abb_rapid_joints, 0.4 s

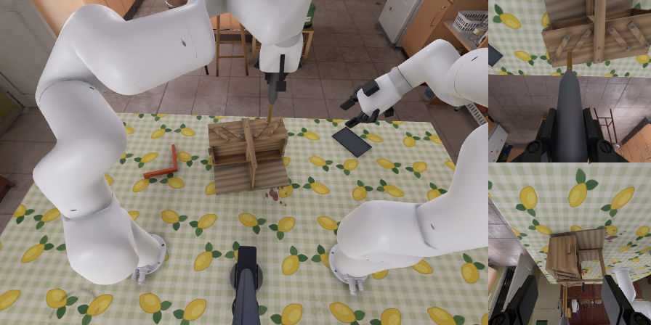R joints -5 -4 -12 122 33 77 61, 480 -326 254, 0 57 -82, -100 -1 0, 75. L joints 58 12 -12 81 -12 75 -130, 494 -64 386, 32 1 -95, -3 100 0, 31. Camera -89 3 796, 55 2 -83, 4 -100 0
T_ROB_R: MoveAbsJ [-4.6,-4.4,-11.9,121.5,33.5,76.6,61.5], vmax, fine, tool0;
T_ROB_R: g_MoveTo 74.8;
T_ROB_L: MoveAbsJ [58.3,12.4,-12.5,80.7,-11.7,75.0,-130.3], vmax, fine, tool0;
T_ROB_L: g_MoveTo 31.2;

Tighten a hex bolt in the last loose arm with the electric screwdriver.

T_ROB_L: MoveAbsJ [56.0,15.3,-13.0,77.0,-10.4,75.0,-133.0], vmax, fine, tool0;
T_ROB_L: g_MoveTo 1.1;
